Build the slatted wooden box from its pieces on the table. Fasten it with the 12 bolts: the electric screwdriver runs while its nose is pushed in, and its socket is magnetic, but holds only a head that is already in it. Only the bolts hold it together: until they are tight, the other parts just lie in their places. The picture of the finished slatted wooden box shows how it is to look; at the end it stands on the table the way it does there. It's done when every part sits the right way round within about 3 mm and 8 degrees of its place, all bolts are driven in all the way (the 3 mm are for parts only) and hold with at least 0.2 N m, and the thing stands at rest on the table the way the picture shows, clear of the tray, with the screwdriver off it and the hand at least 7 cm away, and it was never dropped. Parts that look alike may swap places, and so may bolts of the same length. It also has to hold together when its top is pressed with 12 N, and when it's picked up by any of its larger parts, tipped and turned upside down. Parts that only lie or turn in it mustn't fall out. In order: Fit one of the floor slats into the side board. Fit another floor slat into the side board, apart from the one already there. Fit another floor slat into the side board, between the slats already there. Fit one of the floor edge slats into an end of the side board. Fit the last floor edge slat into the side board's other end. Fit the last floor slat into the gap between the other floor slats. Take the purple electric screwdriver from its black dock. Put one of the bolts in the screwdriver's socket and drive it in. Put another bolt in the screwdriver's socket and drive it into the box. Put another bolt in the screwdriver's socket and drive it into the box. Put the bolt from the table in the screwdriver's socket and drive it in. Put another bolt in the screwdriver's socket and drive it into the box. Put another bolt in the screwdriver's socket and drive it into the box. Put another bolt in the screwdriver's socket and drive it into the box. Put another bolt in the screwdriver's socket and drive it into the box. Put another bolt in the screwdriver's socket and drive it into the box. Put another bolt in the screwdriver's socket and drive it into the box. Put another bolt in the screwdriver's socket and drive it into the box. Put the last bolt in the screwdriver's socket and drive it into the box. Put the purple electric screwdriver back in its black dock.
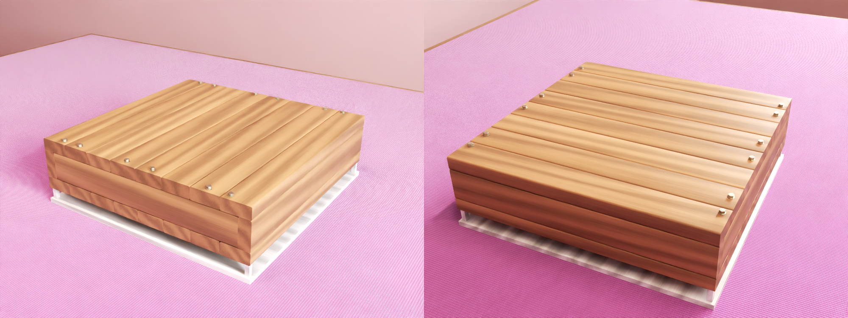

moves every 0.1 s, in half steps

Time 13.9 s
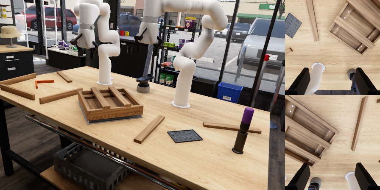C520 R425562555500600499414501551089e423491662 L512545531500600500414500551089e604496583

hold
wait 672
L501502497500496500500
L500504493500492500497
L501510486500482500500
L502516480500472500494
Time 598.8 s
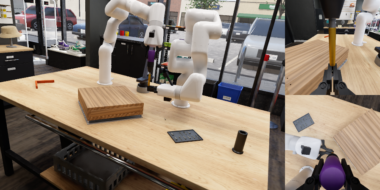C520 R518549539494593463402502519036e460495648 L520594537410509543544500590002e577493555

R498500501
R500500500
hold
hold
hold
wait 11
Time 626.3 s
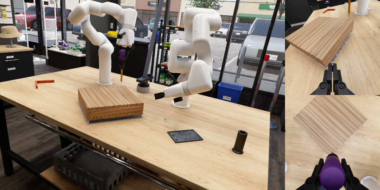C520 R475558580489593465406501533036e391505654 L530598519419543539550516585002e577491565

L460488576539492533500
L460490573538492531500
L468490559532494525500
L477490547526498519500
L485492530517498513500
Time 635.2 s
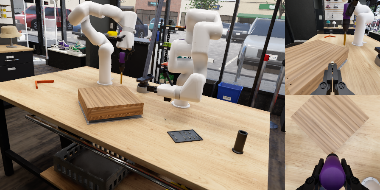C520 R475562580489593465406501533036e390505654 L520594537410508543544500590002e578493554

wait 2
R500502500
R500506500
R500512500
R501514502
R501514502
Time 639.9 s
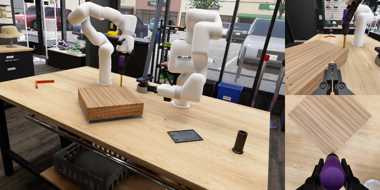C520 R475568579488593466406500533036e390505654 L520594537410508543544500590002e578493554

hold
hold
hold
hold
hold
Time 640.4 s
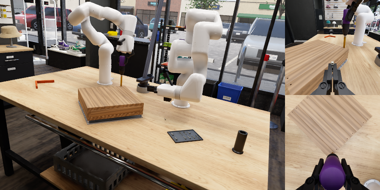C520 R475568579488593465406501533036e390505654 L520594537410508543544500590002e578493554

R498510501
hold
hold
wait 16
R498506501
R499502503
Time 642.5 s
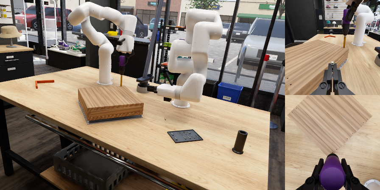C520 R475567580488593465406501533036e390505654 L520594537410508543544500590002e578493554

R501492502
R503482498
R510466489502498499500
R519444481
R529442475500496500500
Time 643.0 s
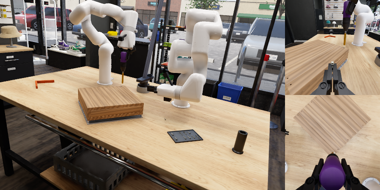C520 R478560577489593466405501532036e393503653 L520594537410508543544500590002e578493554

R539442464498494501500e545476477
R551446453498494501500
R559458443500494500500
R566470439499494498500
R570474430497494499500e595470480
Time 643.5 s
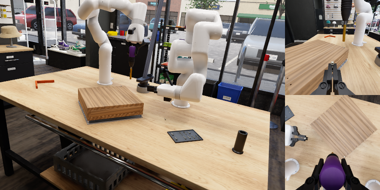C520 R492549563491593465404501527036e410495648 L520594537410508543543500590002e578493555

R573478428497494499500
R570482430499494498500
R571482431499494498500
R565484434497494499500
R560486440497494499500
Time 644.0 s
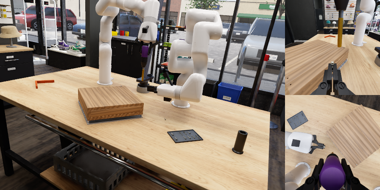C520 R511545547492593465402500522036e443491648 L520594537410508543543500590002e578493554

R549488449497496499500
R536492459497496499500
R524494474e547516497
R510496482
R503496493499500498500
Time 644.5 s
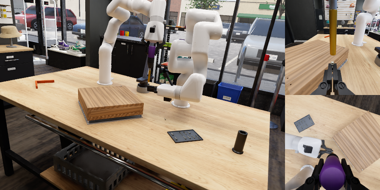C520 R518543539493593463402500519036e462496649 L520594537410508543544500590002e578493554

R499498498
hold
hold
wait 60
R500500500
R500506500
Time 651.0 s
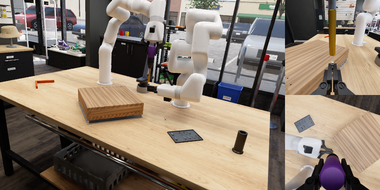C520 R518544539494593463402501519036e462496649 L520594537410508543544500590002e578493554

R500512500
R503516501
R503518501
R500514500
R498508501
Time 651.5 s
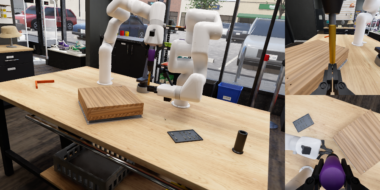C520 R518548539493593463402501519036e462496649 L520594537410508543544500590002e578493554

R500504500
R501506502
R500506500
R498506501
R498506501
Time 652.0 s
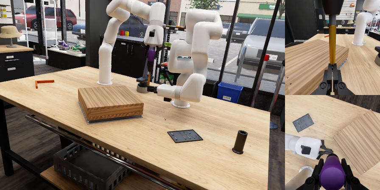C520 R518549539494593463402501519036e462496649 L520595537410509543543500590002e578493554

R498508501
hold
R499508498
R499508498
R500510500
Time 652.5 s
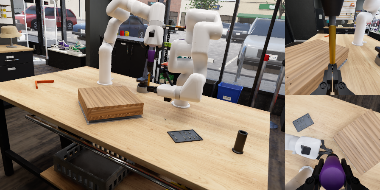C520 R518549539494593463402501519036e462496649 L520595537410509543543500590002e578493554

hold
R498510501
hold
hold
R500504500
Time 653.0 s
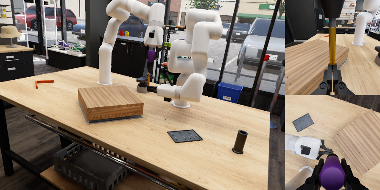C520 R518549539494593463402501519036e462496649 L520595537410509543544500590002e578493554

R500502500
R500498500
R500498500
R500498500
hold
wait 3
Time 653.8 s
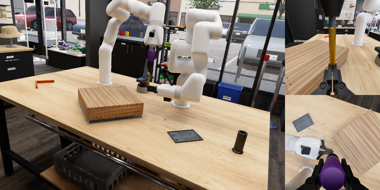C520 R518549539494593463402501519036e462496649 L520594537410509543544500590002e578493554

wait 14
L500500500500500500514
L500500500500500500504
hold
hold
hold
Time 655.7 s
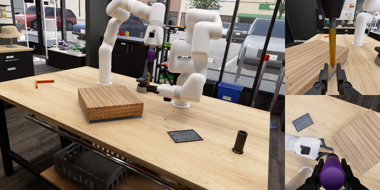C520 R518549539493593463402501519036e462496649 L520594537410509543544500590012e578493554

hold
hold
R500494500 L504500500
R498492501 L508498498
R495486503 L518498491497500499500
R489480509500502500500 L528496485495500496500
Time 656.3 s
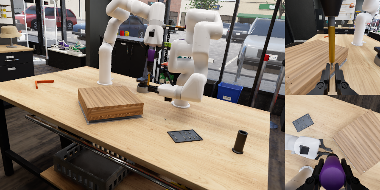C520 R517548539494593463402501519036e461496649 L522594536410509543544500590010e578493555

R478474518500504500500 L540500473487500489500
R464472526500504500500 L548504464478502483500
R449474536500506500500 L555508452469504477500
R436480548503508501500 L563512443461506470500
R428490555503508501500e344498464 L563520434452510464500
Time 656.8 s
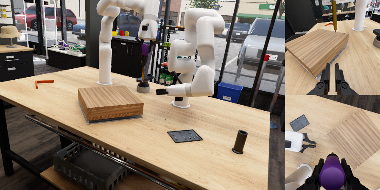C520 R507542547492593463403501524036e441491648 L535596526415533540546513588010e579491565

R425498562503510501500 L560526429449512458503
R424504563500510500500 L554530427450514456503
R426508564500508500500 L551532427452516456503
R421516559501510502500e401530511 L548534424454520455503
R425524562501510502500 L546534425455522453494
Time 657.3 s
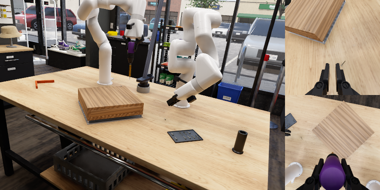C520 R487544562490593464405502532036e407497645 L550603507440575527565527571013e576490573

R431532560501508502500 L545530421455526450500
R434536554501508502500 L547528423458526451500
R444538546501508502500e442534524 L544526426463526450500
R456536536500506500500 L542526430466526453500
R467536527501504502500 L536524436471524457500
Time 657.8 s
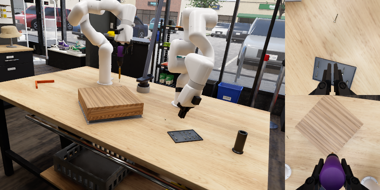C520 R471553574487593465408502539036e389506651 L562610487481598505588515545005e575490570

R481528519501504502500 L530520449478518464500
R490518511 L519512462483514473500
R498510504 L513508476489510481500
R500504500 L507506489494504490500
hold
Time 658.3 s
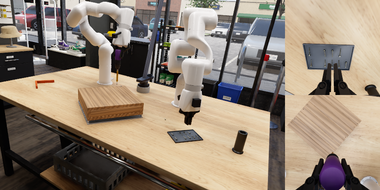C520 R468558577486593466408501540036e387508653 L567613478502600493594500534005e575491566

R500498500
hold
hold
hold
hold
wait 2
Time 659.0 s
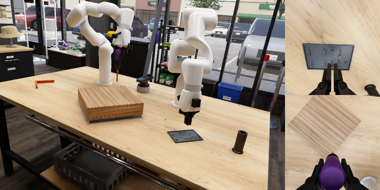C520 R468558577486593466408501540036e387508653 L567614478502600493594500534005e575491566

hold
hold
hold
hold
hold
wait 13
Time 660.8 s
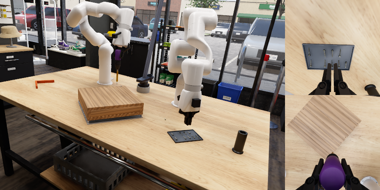C520 R468558577486593466408501540036e387508653 L567614478502600493594500534005e575491566

hold
hold
hold
hold
hold
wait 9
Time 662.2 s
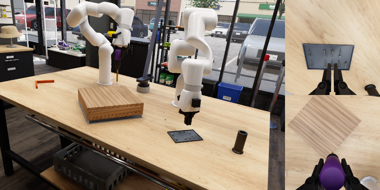C520 R468558577486593466408501540036e387508653 L567614478502600493594500534005e575491566

hold
hold
hold
hold
hold
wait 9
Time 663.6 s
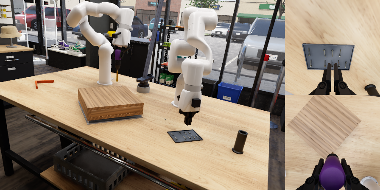C520 R468558577486593466408501540036e387508653 L567614478502600493594500534005e575491566

hold
hold
hold
hold
hold
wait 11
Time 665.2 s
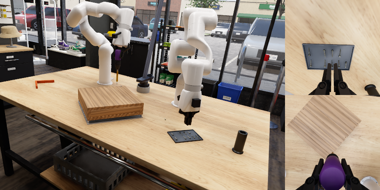C520 R468558577486593466408501540036e387508653 L567614478502600493594500534005e575491566

hold
hold
hold
hold
hold
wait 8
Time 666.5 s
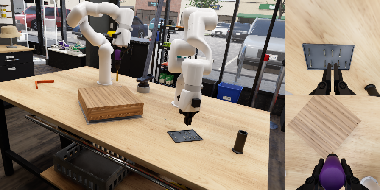C520 R468558577486593466408501540036e387508653 L567614478502600493594500534005e575491566

hold
hold
hold
hold
hold
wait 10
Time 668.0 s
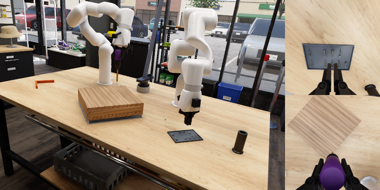C520 R468558577486593466408501540036e387508653 L567614478502600493594500534005e575491566

hold
hold
hold
hold
hold
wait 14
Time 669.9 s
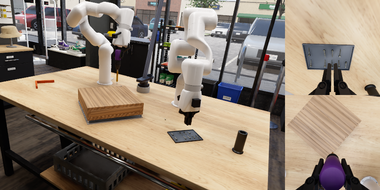C520 R468558577486593466408501540036e387508653 L567614478502600493594500534005e575491566

hold
hold
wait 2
R500500500 L500506500
R503502501 L500516500
R503506501 L501532502
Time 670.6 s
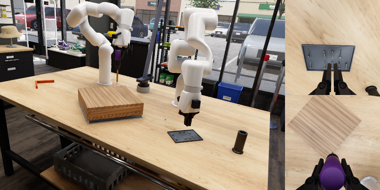C520 R469559577486593466408501540036e387507653 L567616478502600493594500534005e575491564

R503508501 L502546499
R501510502 L503548498
R498508501 L502540499
R498504501 L501528497
R499502498 L500518500
